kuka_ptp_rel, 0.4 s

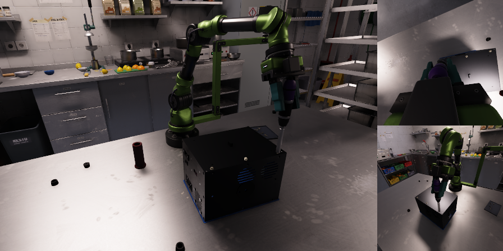R joints -16 20 -4 70 -31 80 1, 515 87 328, 40 -7 -91, -17 -99 0, 34. Camera 886 -369 524, -83 38 -42, 43 90 -3

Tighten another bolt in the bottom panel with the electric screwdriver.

PTP_REL {A1 0.08, A2 0.07, A3 0.01, A4 0.16, A5 0.12, A6 -0.29, A7 0.07}
GRIP(24.8)
